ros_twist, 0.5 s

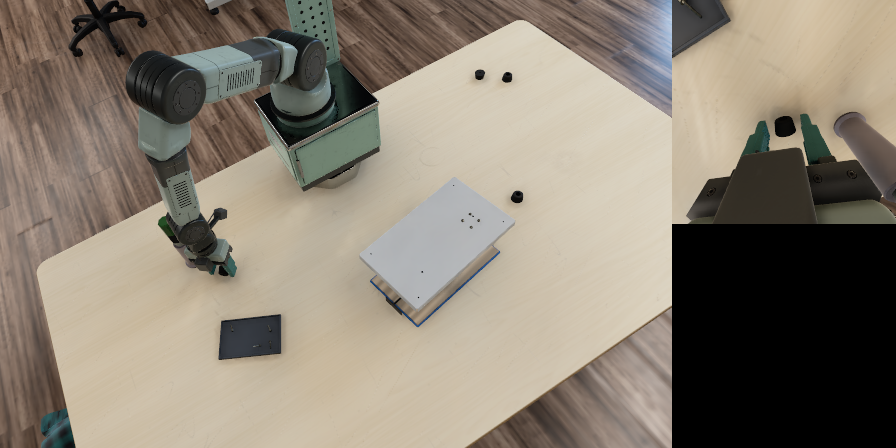R 167 -405 28, -2 2 -100, -65 -76 0, 46. Camera 894 -322 1084, -53 18 -83, 49 86 -13

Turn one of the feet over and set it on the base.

twist: {linear: {x: 0.008, y: -0.005, z: 0.000}, angular: {x: 0.46, y: 0.55, z: -0.01}}
gripper: {position: 0.046}
